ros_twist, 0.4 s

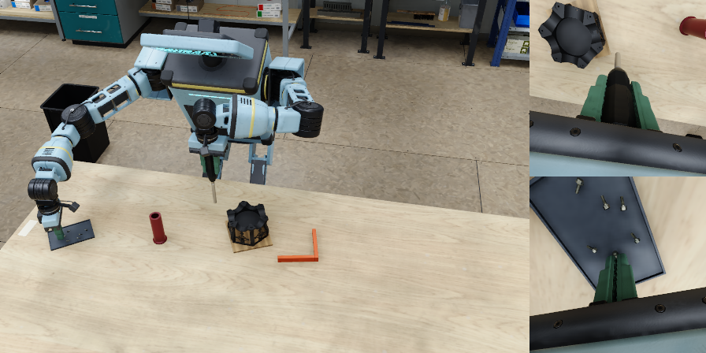R 632 -431 775, 0 0 -100, 91 41 0, 2. L 482 90 1029, -1 0 -100, 0 -100 0, 28. Base. Camera 1744 590 2098, -75 -19 -64, -23 97 -3

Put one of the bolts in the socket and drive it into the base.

right_twist: {linear: {x: 0.000, y: 0.000, z: 0.005}, angular: {x: 0.00, y: 0.00, z: 0.00}}
right_gripper: {position: 0.000}
left_twist: {linear: {x: -0.001, y: -0.005, z: 0.001}, angular: {x: 0.00, y: 0.00, z: 0.00}}
left_gripper: {position: 0.000}
cmd_vel: {linear: {x: 0.000, y: 0.000}, angular: {z: 0.000}}
